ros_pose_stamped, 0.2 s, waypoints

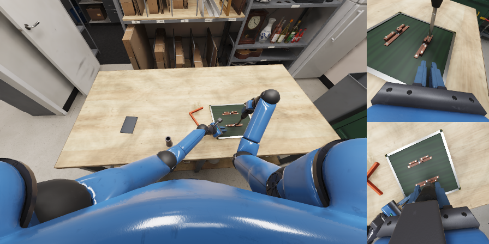R 538 -435 196, 33 -6 -94, -17 -99 0, 37. L 493 -321 40, 24 -81 -53, -96 -29 0, 13. Base. Camera 99 -4 829, 52 -3 -86, -6 -100 0
right_pose: {position: {x: 0.5381, y: -0.4346, z: 0.1957}, orientation: {x: 0.982, y: -0.083, z: 0.171, w: 0.014}}
right_gripper: {position: 0.0373}
left_pose: {position: {x: 0.4926, y: -0.3209, z: 0.0403}, orientation: {x: 0.703, y: -0.523, z: 0.388, w: 0.287}}
left_gripper: {position: 0.0131}
base: {forward: 0.0000, left: 0.0000, turn_left: 0.000}

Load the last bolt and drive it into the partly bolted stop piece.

right_pose: {position: {x: 0.5364, y: -0.4326, z: 0.1973}, orientation: {x: 0.981, y: -0.083, z: 0.172, w: 0.015}}
right_gripper: {position: 0.0272}
left_pose: {position: {x: 0.4923, y: -0.3207, z: 0.0406}, orientation: {x: 0.703, y: -0.523, z: 0.388, w: 0.287}}
base: {forward: 0.0000, left: -0.0001, turn_left: 0.000}
